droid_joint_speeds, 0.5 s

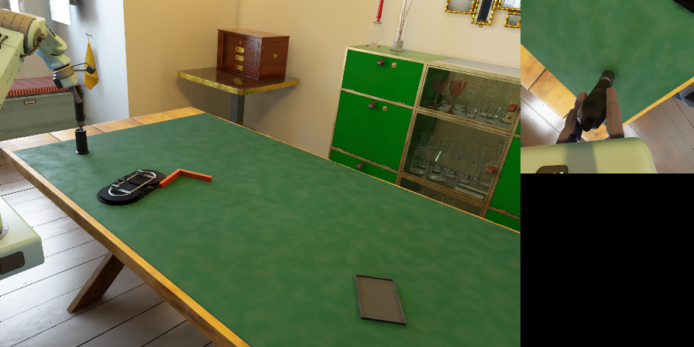R joints -41 50 17 62 -61 82 -108, 550 451 214, 32 -19 -93, -50 -86 0, 28. Torso joints 492. Base. Camera -91 -993 640, 69 59 -42, 68 -73 8

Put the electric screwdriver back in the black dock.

[0.00, 0.05, 0.00, 0.04, 0.00, -0.09, 0.08, 1.00, -0.001, 0.000, 0.000, 0.000]
